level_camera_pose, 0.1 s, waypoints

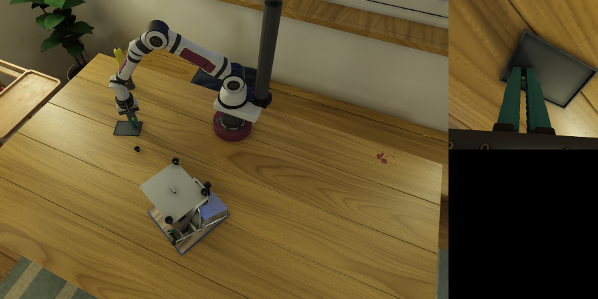R -399 1038 830, 1 100 0, -94 1 -33, 6. Camera 1054, 0 83 56, 100 1 0
R400760457501600500406501467006

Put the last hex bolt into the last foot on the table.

R403755457501600500405501468000
